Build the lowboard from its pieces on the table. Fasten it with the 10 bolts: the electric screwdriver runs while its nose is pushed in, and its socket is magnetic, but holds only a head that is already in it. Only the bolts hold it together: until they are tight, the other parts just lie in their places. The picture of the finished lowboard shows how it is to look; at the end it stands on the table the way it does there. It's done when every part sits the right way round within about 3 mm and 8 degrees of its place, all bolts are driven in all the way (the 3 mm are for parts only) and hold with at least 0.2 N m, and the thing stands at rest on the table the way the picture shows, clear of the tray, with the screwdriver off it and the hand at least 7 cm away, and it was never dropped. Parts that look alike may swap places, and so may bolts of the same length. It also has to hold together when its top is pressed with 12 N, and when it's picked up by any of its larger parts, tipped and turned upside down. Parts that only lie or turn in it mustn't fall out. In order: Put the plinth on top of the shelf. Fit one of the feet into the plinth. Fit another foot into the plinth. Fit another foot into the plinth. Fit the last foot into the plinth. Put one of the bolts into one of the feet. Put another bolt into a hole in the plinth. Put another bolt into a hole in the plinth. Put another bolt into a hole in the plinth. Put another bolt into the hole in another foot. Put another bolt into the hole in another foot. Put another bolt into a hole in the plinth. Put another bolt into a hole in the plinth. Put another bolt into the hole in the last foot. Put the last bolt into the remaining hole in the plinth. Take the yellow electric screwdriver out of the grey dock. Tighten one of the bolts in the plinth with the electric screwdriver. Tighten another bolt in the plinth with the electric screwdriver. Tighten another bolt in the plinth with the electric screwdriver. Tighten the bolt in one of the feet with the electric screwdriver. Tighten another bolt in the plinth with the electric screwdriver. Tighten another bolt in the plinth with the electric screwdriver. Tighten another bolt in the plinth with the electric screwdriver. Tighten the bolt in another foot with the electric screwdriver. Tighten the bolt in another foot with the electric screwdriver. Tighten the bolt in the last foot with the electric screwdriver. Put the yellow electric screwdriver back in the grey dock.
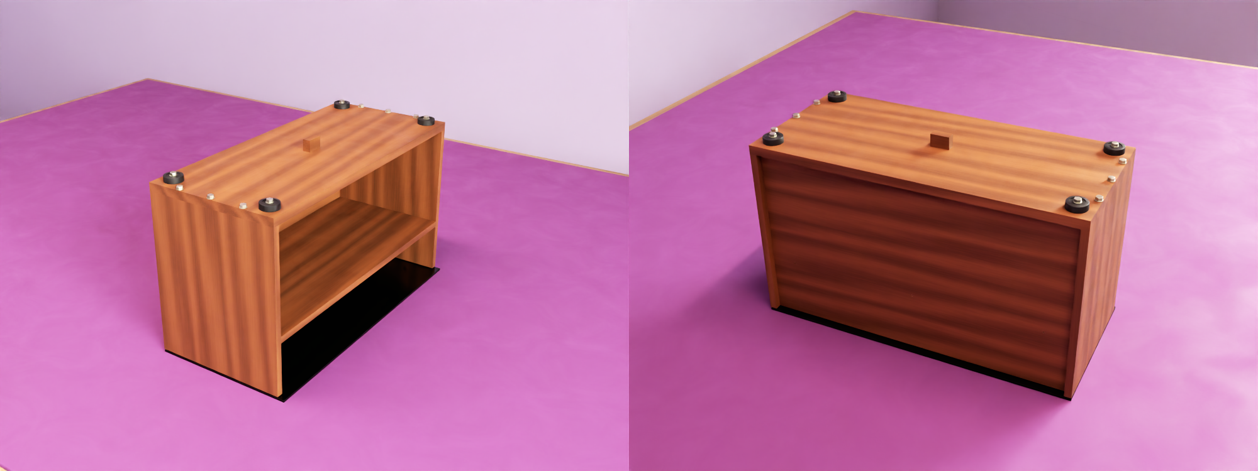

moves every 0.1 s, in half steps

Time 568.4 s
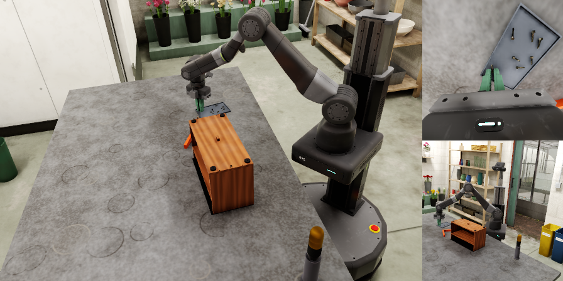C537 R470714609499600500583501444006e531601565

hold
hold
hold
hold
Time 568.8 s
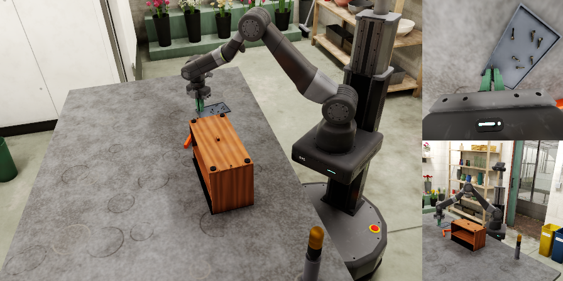C537 R470714609499600500583501444006e531601565

hold
hold
hold
hold
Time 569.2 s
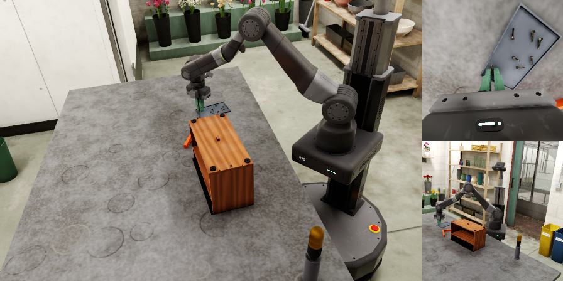C537 R470714609499600500583501444006e531601565

hold
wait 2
R502496499
R501488502
R501480502
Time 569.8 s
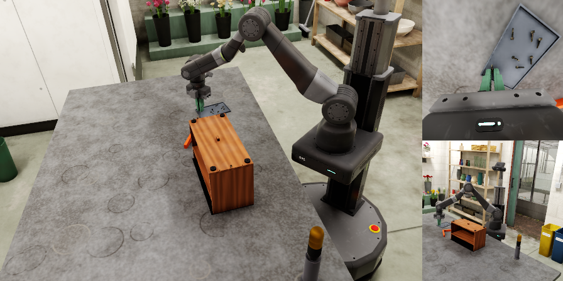C537 R470713609499600500583501444006e531600565

R501476502
R500476497
R501476492497500503500
R503468482491500505500
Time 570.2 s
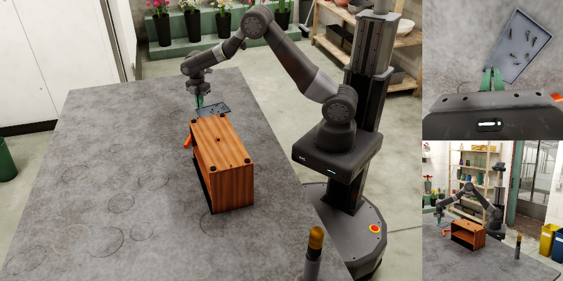C537 R470708608498600499583501444006e533598564

R507448471482498509500
R510428458474496513500
R507414445470494517500
R503412431465492518500
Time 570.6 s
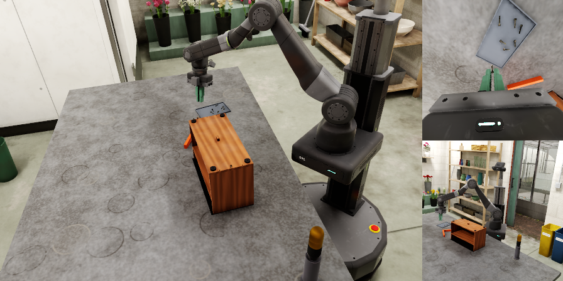C537 R471695600490598483584500446006e542590563

R503416421461490519500
R508422414460488520500
R514426406461484522500
R518428398460482520500
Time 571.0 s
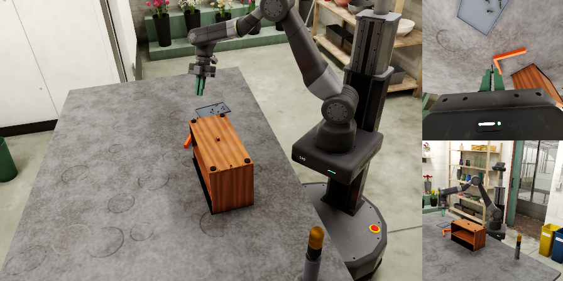C537 R472680585480589460588498452006e551582560

R520432394460480520500
R518438392457478520500
R517442388455478518500
R517448388454478517500
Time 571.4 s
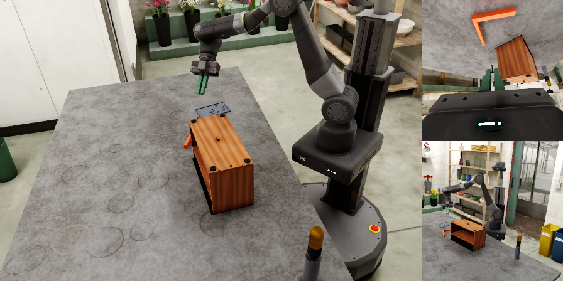C537 R476665560477567430595499468006e557578557

R519456387453476518500
R523468386451478516500
R528482385449478513500
R525494392451480509500
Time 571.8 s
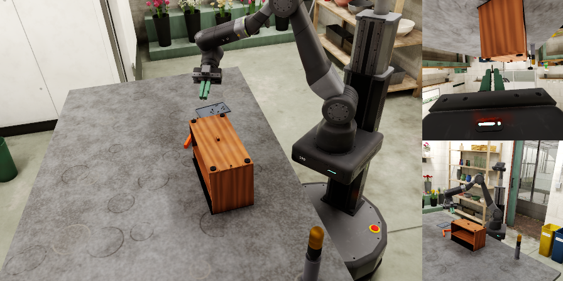C537 R481658536484537409599502483006e555578555

R519508412457486504500
R514518437467490501500
R509526467483494501500
R504526489
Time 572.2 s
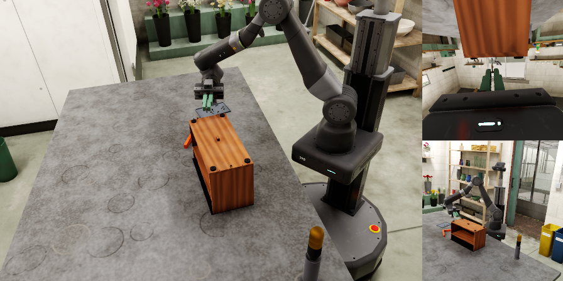C537 R483662522491514401600502491006e547583555

hold
R502504499500500500500
hold
hold
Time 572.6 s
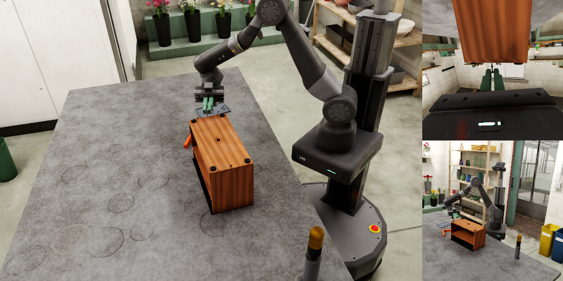C537 R483664522491514401600502491006e546584555

R503498500
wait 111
R500502497
R499504498
R497506500
R498504501
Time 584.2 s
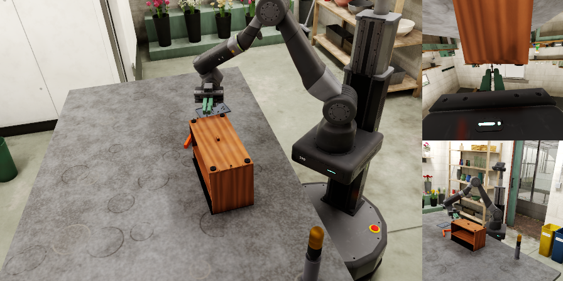C537 R483664522491514401600502491006e545585555

R501504502
hold
hold
R502502499
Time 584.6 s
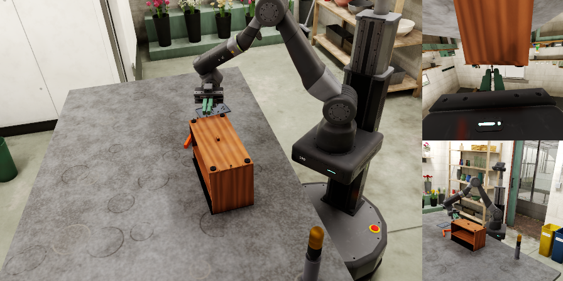C537 R483665523491514401600502491006e545585556

hold
R502502499500500500500
hold
hold
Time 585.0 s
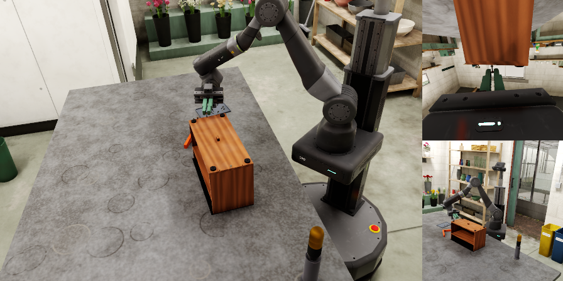C537 R483665523491513401600502491006e544585556

hold
hold
hold
hold
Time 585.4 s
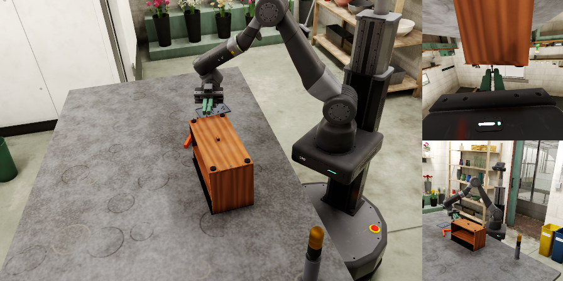C537 R483665523491513401600502491006e544586556

hold
hold
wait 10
R500500500
R502498499
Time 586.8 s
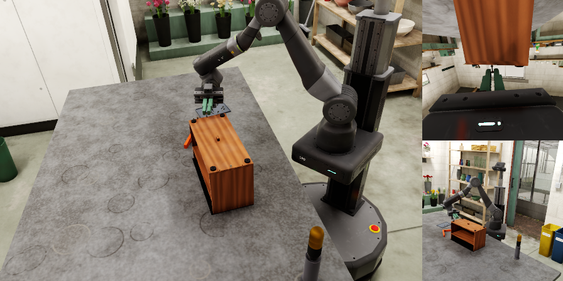C537 R483665523491513401600502491006e544586556

hold
R503500497
R505500496
hold
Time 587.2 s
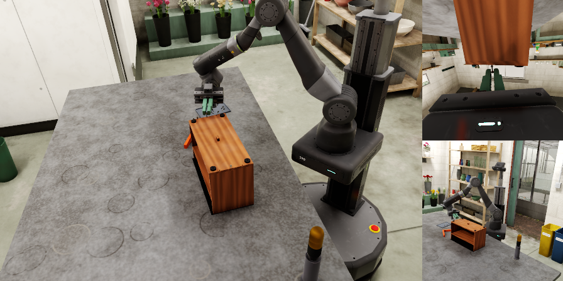C537 R483665522491514401600502491006e545585556

R502500499
hold
R500500500
R500500500
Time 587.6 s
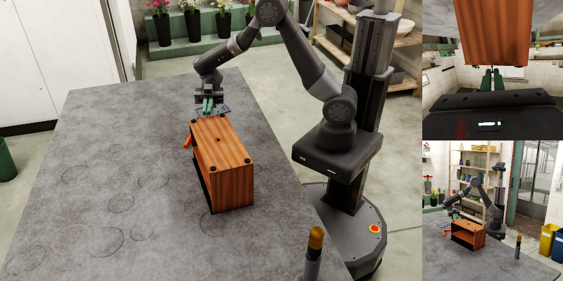C537 R483665522491514401600502491006e544585556

hold
hold
hold
hold
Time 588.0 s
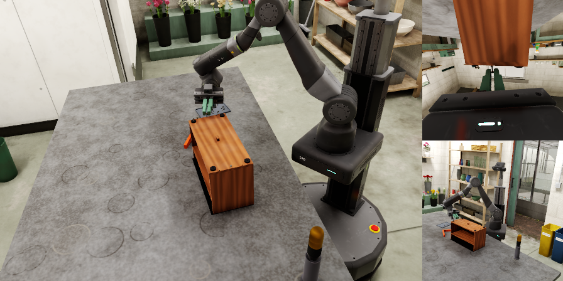C537 R483665522491514401600501491006e544585556

hold
hold
hold
hold
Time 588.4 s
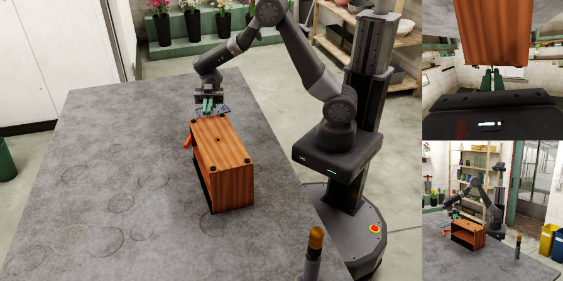C537 R483665522491514401600501491006e544586556

hold
hold
hold
hold
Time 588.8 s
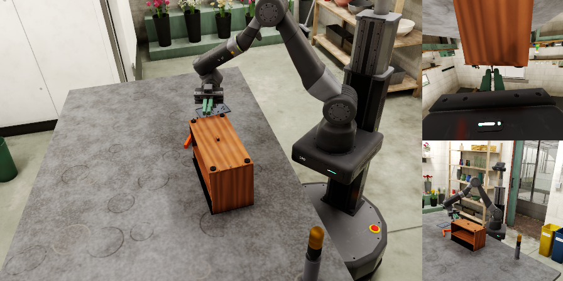C537 R483665522491514401600501491006e544586556

hold
hold
hold
hold
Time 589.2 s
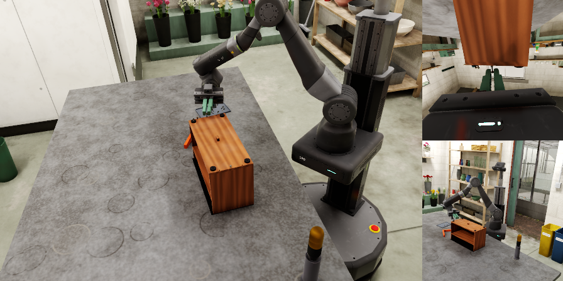C537 R483665522491514401600501491006e544586556

R500502500
R500504500
R500506500
R500504500500500500514
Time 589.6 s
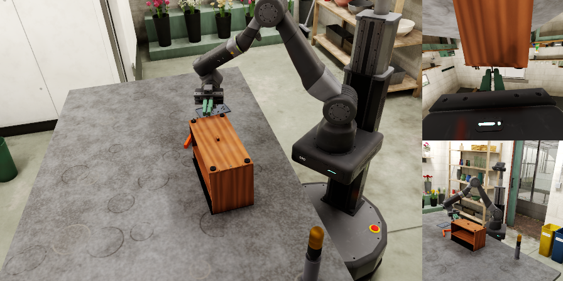C537 R483666523491514401600501491006e544586556

R500504500500500500504
hold
hold
hold
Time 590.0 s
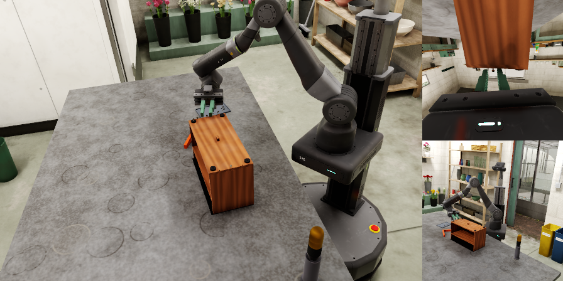C537 R482667523491514401600501491020e543586556

hold
hold
hold
hold
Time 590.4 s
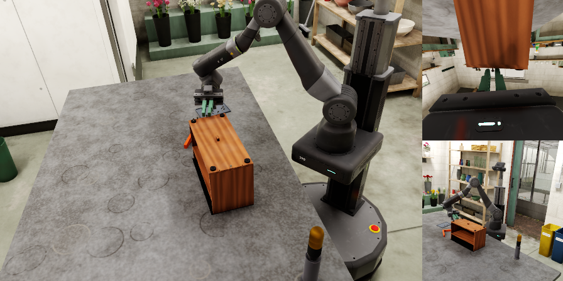C537 R482667523491514401600501491010e543586556

hold
hold
hold
hold
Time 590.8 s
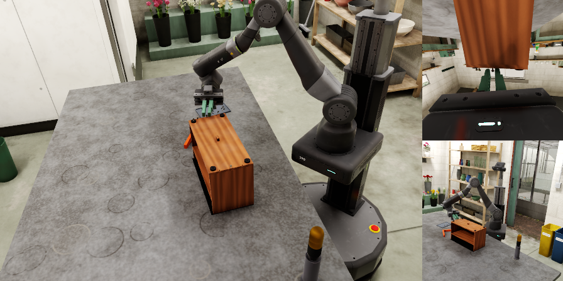C537 R482667523491514401600501491010e543586556

hold
hold
hold
hold
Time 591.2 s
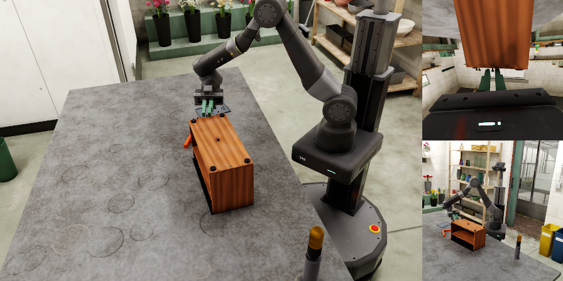C537 R482667523491514401600501491010e543586556

hold
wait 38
R503496500
R503486503
R503476507
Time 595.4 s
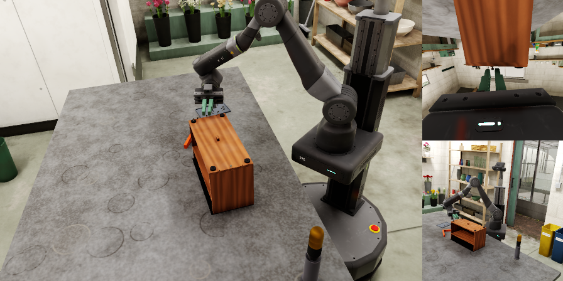C537 R483665523491514401600501491010e544586556

R503472507
R502476509501500502500
R500484510503500507500
R501490514508500516500
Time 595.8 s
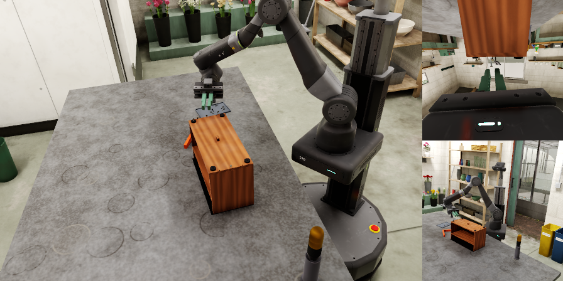C537 R483661526491515402600505491010e547584556

R500492523517498530500
R501492533523498541500
R500494541528496547500
R498498545530494550500
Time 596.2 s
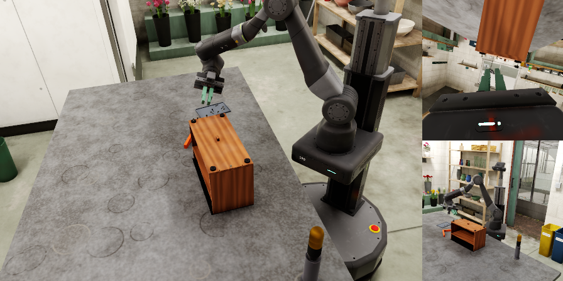C537 R482660533486529405593536498010e552580556

R497502547532490552500
R498504551533488550500
R499508552535486549500
R500508551535486549500
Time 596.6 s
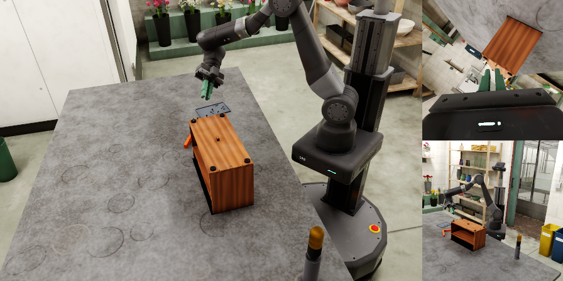C537 R481661544481545413573566518010e556578556

R500510551535482546500
R502514553535480543500
R499516552537476542500
R499514550537474542500
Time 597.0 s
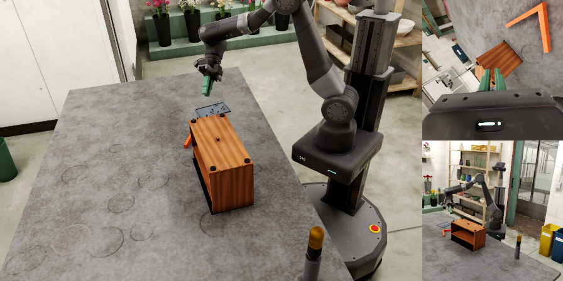C537 R481664556477560423544576547010e559577557

R498516551537472539500
R500518554536470538500
R503522554536466535500
R504524553538466534500
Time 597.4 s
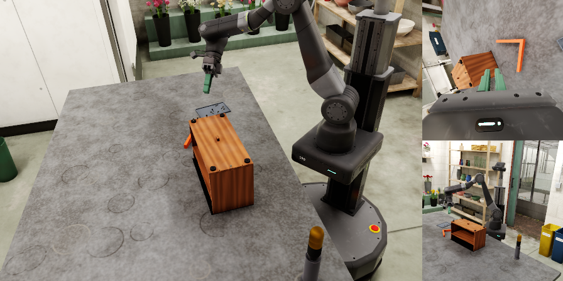C537 R481668568476573435509568573010e560577558

R505524547538464531500
R505526545535460528500
R504528546536458525500
R502528550535456523500
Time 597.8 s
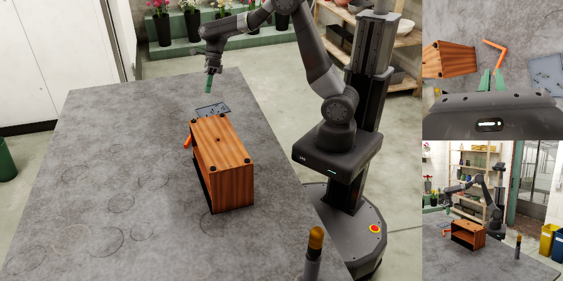C537 R482674578477583449474545585010e559577559

R501528548533454522500
R502530547534454519500
R503532544532452518500
R503534544533450515500
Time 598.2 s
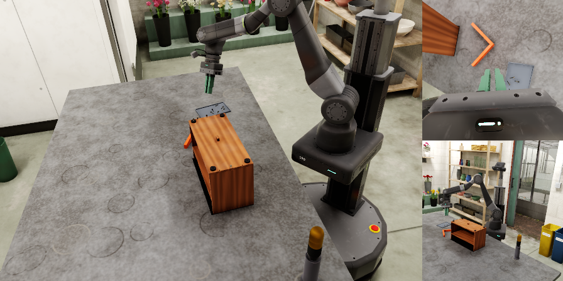C537 R482680589481591462439519577010e556579560

R503536542531448513500
R505536537529448510500
R503536536528446509500
R503538536526446507500
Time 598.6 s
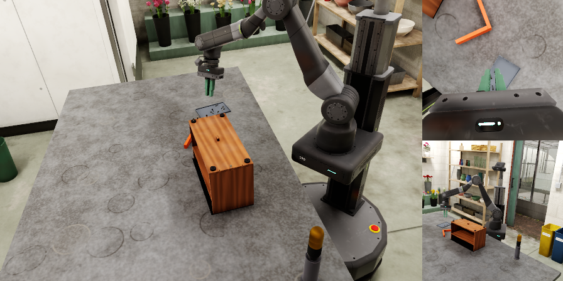C537 R482687596486596474416502554010e552582562

R503538536525446505500
R505538535523444502500
R504538530521442501500
R503538529520444499500
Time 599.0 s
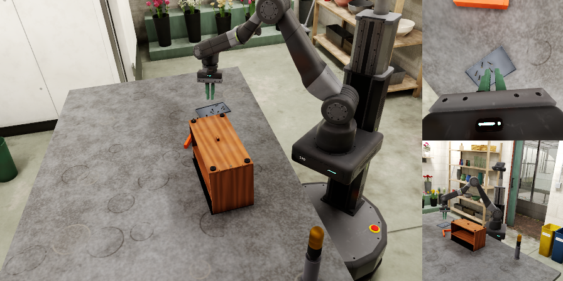C537 R483697604493599487401494509010e547586563

R503540526519444498500
R503542523519444498500
R504544520517446496500
R504542517512454496500
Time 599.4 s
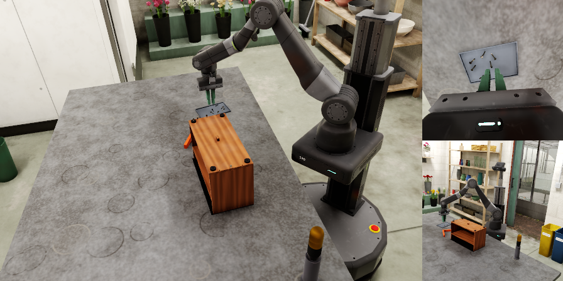C537 R483706609499600499405499469010e542590564

R500538510507474497500
R500528503504490499500
R502514499
hold
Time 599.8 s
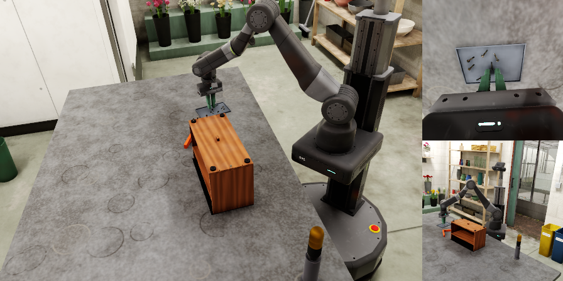C537 R483711610500600501408501461010e538593565

hold
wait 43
R502500499
R500502497500504503500
R502506499500506503500
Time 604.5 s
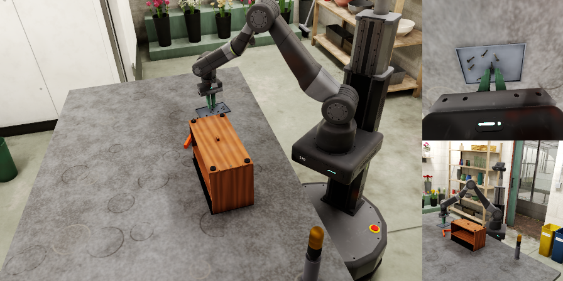C537 R483712610499600501408500462010e539593565

R502508499
R503510497500502500500
R503508497
R502506499
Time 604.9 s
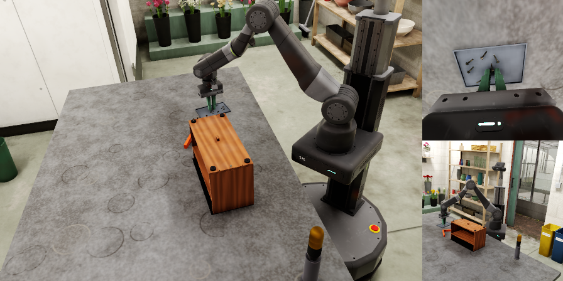C537 R483714610499600501407499464010e538594566

hold
hold
R502500499500500500490
hold
hold
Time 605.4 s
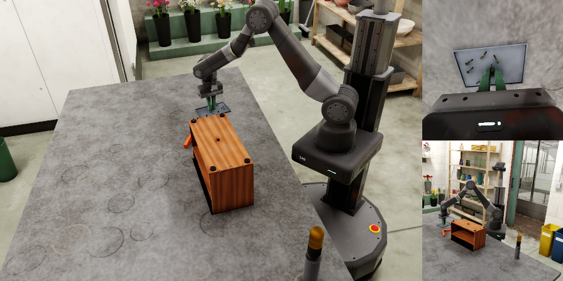C537 R483714610499600501407499464008e538594566

hold
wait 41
R502498499
R502490499
R503480500
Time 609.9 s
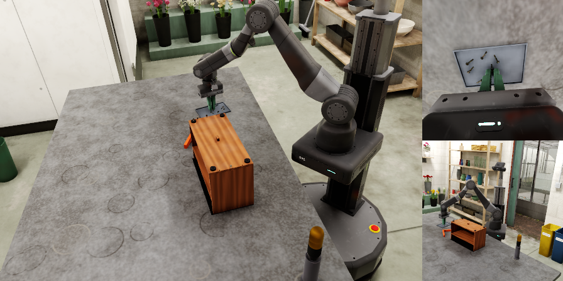C537 R483713610499600501407499464006e538594566

R501476502
R502478499
R504476492503500500500
R506468482506500498500
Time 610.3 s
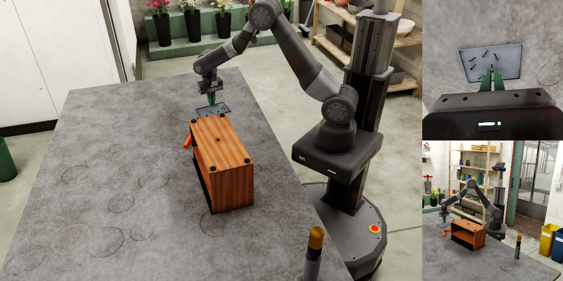C537 R484708609499600502407500464006e540591564

R506450467509498495500
R506434454513498494500
R508424440518496493500
R506422431519496492500
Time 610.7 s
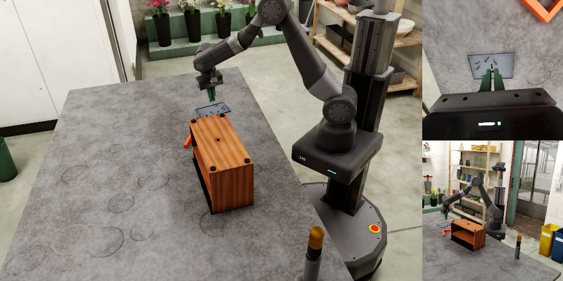C537 R485694599503599513408508462006e547584555

R505422424521494494500
R508426421519494495500
R508430418520492496500
R506436418522492498500
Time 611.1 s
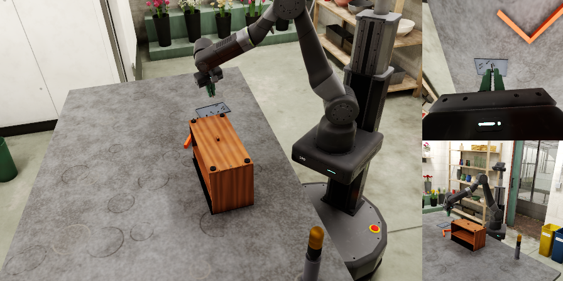C537 R486679582505596528410516460006e556576541

R505438414523490500500
R503440412523490500500
R501446409524488501500
R501452406524488504500
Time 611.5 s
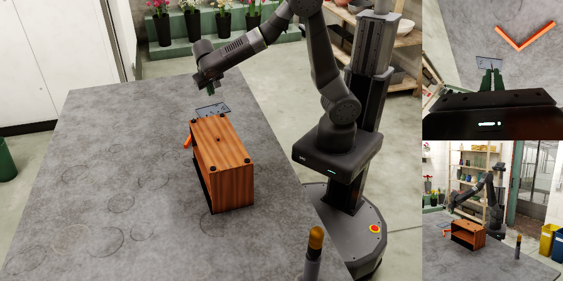C537 R486667563502590545413523456006e565571531

R505454401522488505500
R506456400522486508500
R506460400523486510500
R506464400524486511500
